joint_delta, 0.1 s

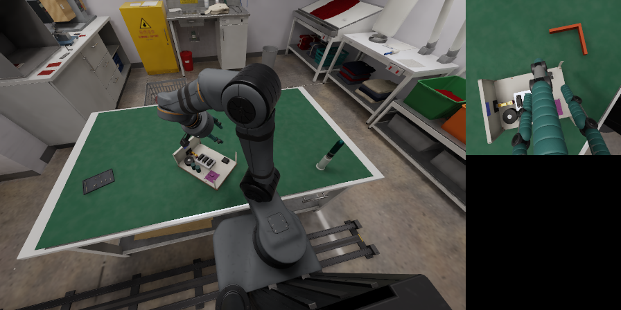R joints -7 -43 5 117 -59 78 60, 508 116 268, 39 -39 -84, -31 -91 28, 62. Torso joints 707. Base. Camera 12 152 772, 58 -13 -80, -22 -98 0

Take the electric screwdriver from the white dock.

R598519439510625459343500 B500500500
